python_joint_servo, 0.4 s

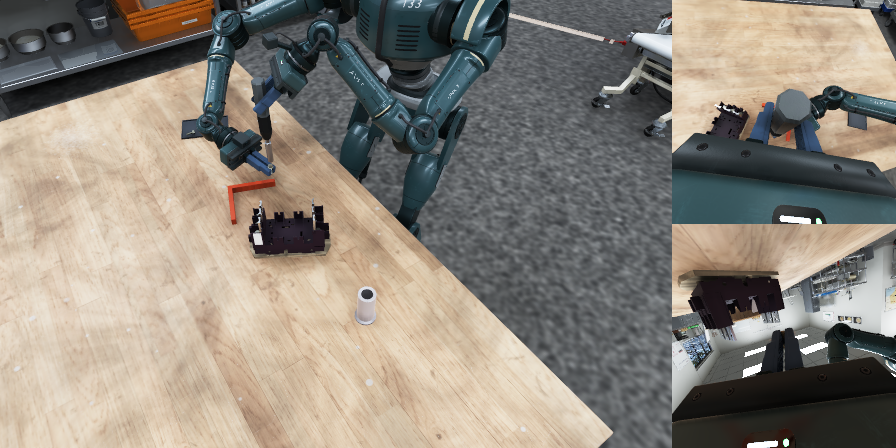R joints 68 42 -99 71 -5 56 65, 509 -91 876, 0 98 -20, -100 0 0, 5. L joints 60 0 -43 101 35 -95 23, 515 -85 1077, 54 -47 -69, -65 -76 1, 29. Torso joints 377. Base. Camera 1113 580 1654, -53 -40 -75, -60 80 0
right.servo_j([1.189, 0.732, -1.724, 1.242, -0.083, 0.973, 1.135])
right.gripper.move(0.005)
left.servo_j([1.054, -0.005, -0.742, 1.765, 0.607, -1.664, 0.401])
left.gripper.move(0.029)
torso.move(0.377)
base.move(0.000, 0.000, 0.000)

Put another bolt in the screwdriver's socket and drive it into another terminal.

right.servo_j([1.189, 0.732, -1.723, 1.243, -0.083, 0.973, 1.134])
right.gripper.move(0.000)
left.servo_j([1.033, -0.002, -0.755, 1.769, 0.592, -1.645, 0.402])
left.gripper.move(0.000)
